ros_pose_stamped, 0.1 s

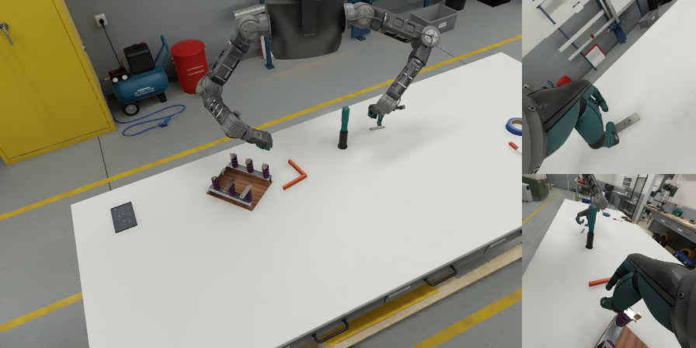R 407 -253 170, -30 9 -95, 22 98 2, 8, tips 15 31 124, 16 64 126, 6 44 74, -10 40 66. L 192 332 44, -4 0 -100, 100 2 -4, 13, tips 17 -27 107, 18 -66 107, 6 -43 71, -10 -41 65. Base. Camera 1720 -309 1340, -70 1 -71, 10 99 -8
right_pose: {position: {x: 0.4068, y: -0.2535, z: 0.1697}, orientation: {x: -0.107, y: -0.981, z: -0.027, w: 0.158}}
right_gripper: {position: 0.0079}
right_thumb: {thumb_x: 0.0155, thumb_y: 0.0309, thumb_z: 0.1243}
right_index: {index_x: 0.0157, index_y: 0.0636, index_z: 0.1256}
right_middle: {middle_x: 0.0065, middle_y: 0.0440, middle_z: 0.0743}
right_ring: {ring_x: -0.0098, ring_y: 0.0401, ring_z: 0.0657}
left_pose: {position: {x: 0.1918, y: 0.3318, z: 0.0443}, orientation: {x: -0.698, y: -0.716, z: 0.015, w: 0.012}}
left_gripper: {position: 0.0125}
left_thumb: {thumb_x: 0.0174, thumb_y: -0.0271, thumb_z: 0.1066}
left_index: {index_x: 0.0177, index_y: -0.0665, index_z: 0.1074}
left_middle: {middle_x: 0.0065, middle_y: -0.0428, middle_z: 0.0709}
left_ring: {ring_x: -0.0100, ring_y: -0.0409, ring_z: 0.0648}
base: {forward: 0.0000, left: 0.0000, turn_left: 0.000}

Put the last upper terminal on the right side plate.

right_pose: {position: {x: 0.4067, y: -0.2534, z: 0.1696}, orientation: {x: -0.107, y: -0.981, z: -0.027, w: 0.158}}
right_thumb: {thumb_x: 0.0156, thumb_y: 0.0306, thumb_z: 0.1243}
right_middle: {middle_x: 0.0065, middle_y: 0.0440, middle_z: 0.0744}
right_ring: {ring_x: -0.0098, ring_y: 0.0401, ring_z: 0.0658}
left_pose: {position: {x: 0.1918, y: 0.3233, z: 0.0424}, orientation: {x: -0.698, y: -0.716, z: 0.015, w: 0.012}}
left_gripper: {position: 0.0146}
left_thumb: {thumb_x: 0.0175, thumb_y: -0.0262, thumb_z: 0.1068}
left_index: {index_x: 0.0174, index_y: -0.0680, index_z: 0.1076}
left_middle: {middle_x: 0.0065, middle_y: -0.0432, middle_z: 0.0747}
left_ring: {ring_x: -0.0100, ring_y: -0.0402, ring_z: 0.0658}
base: {forward: 0.0002, left: 0.0001, turn_left: 0.000}
